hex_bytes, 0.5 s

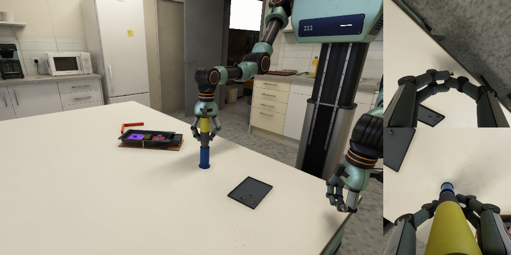R 55 328 776, -1 100 -4, -99 -1 10, 27, tips 0 -23 146, 12 24 146, -12 20 146. L 404 410 474, -8 99 10, -19 8 -98, 0, tips 0 4 129, 12 -3 130, -12 -2 129. Base. Camera 1221, 0 35 94, 100 0 0

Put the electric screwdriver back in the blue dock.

7FF80080C800800800B9680069189180095B8728008F9842800800800800800800FF3800800800800800800800800800800800800
